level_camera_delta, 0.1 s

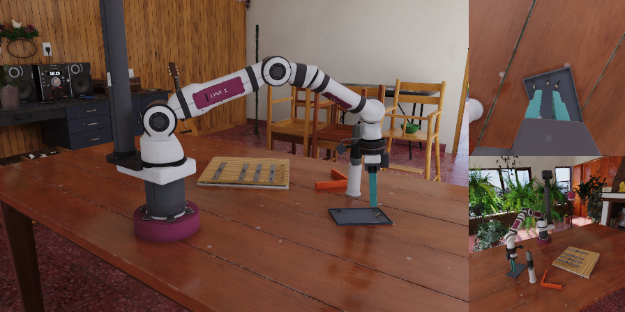R 379 411 966, 10 99 -3, -33 0 -95, 16. Camera 457, 0 28 96, 100 1 0

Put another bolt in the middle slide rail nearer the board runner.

R495517503500501500494
